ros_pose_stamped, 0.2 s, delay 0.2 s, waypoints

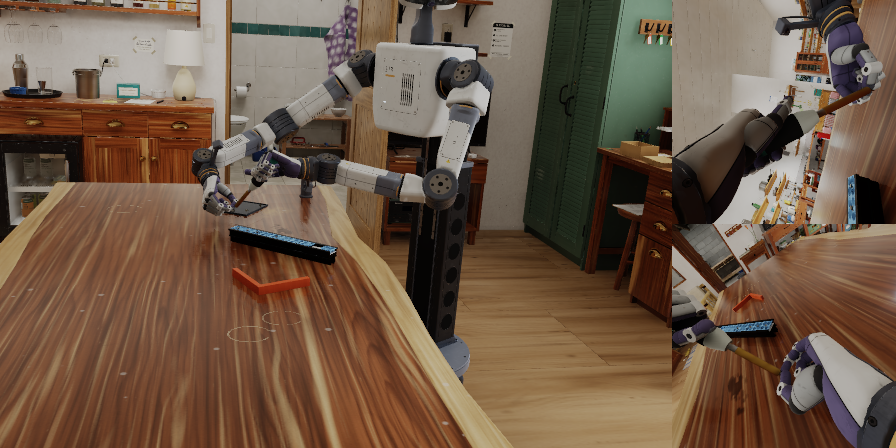R 622 -149 46, -43 75 -50, 90 41 -16, 0, tips 16 43 104, 19 53 108, 6 44 65, -10 42 58, -21 41 53. L 647 -35 156, 91 8 -41, -33 74 -59, 0, tips 67 -95 78, 21 -31 80, 6 -26 65, -12 -25 57, -27 -27 51. Base. Camera 1687 1488 574, -64 -72 -28, -76 65 5
right_pose: {position: {x: 0.6219, y: -0.1492, z: 0.0460}, orientation: {x: -0.499, y: -0.707, z: -0.210, w: 0.455}}
right_gripper: {position: 0.0000}
right_thumb: {thumb_x: 0.0164, thumb_y: 0.0427, thumb_z: 0.1044}
right_index: {index_x: 0.0193, index_y: 0.0534, index_z: 0.1078}
right_middle: {middle_x: 0.0061, middle_y: 0.0440, middle_z: 0.0654}
right_ring: {ring_x: -0.0098, ring_y: 0.0417, ring_z: 0.0583}
right_little: {little_x: -0.0214, little_y: 0.0410, little_z: 0.0528}
left_pose: {position: {x: 0.6466, y: -0.0352, z: 0.1556}, orientation: {x: -0.322, y: 0.776, z: -0.166, w: 0.516}}
left_gripper: {position: 0.0000}
left_thumb: {thumb_x: 0.0667, thumb_y: -0.0953, thumb_z: 0.0781}
left_index: {index_x: 0.0209, index_y: -0.0314, index_z: 0.0799}
left_middle: {middle_x: 0.0055, middle_y: -0.0263, middle_z: 0.0647}
left_ring: {ring_x: -0.0116, ring_y: -0.0249, ring_z: 0.0569}
left_little: {little_x: -0.0272, little_y: -0.0273, little_z: 0.0513}
base: {forward: 0.0000, left: 0.0000, turn_left: 0.000}

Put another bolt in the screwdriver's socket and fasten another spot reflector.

right_pose: {position: {x: 0.6204, y: -0.1480, z: 0.0477}, orientation: {x: -0.518, y: -0.702, z: -0.259, w: 0.415}}
right_thumb: {thumb_x: 0.0185, thumb_y: 0.0443, thumb_z: 0.1038}
right_index: {index_x: 0.0192, index_y: 0.0501, index_z: 0.1060}
right_middle: {middle_x: 0.0059, middle_y: 0.0439, middle_z: 0.0661}
right_ring: {ring_x: -0.0099, ring_y: 0.0415, ring_z: 0.0588}
right_little: {little_x: -0.0213, little_y: 0.0406, little_z: 0.0535}
left_pose: {position: {x: 0.6444, y: -0.0301, z: 0.1534}, orientation: {x: -0.373, y: 0.776, z: -0.134, w: 0.490}}
left_thumb: {thumb_x: 0.0645, thumb_y: -0.0952, thumb_z: 0.0800}
left_index: {index_x: 0.0207, index_y: -0.0319, index_z: 0.0766}
left_middle: {middle_x: 0.0052, middle_y: -0.0301, middle_z: 0.0609}
left_ring: {ring_x: -0.0117, ring_y: -0.0281, ring_z: 0.0525}
left_little: {little_x: -0.0261, little_y: -0.0274, little_z: 0.0509}
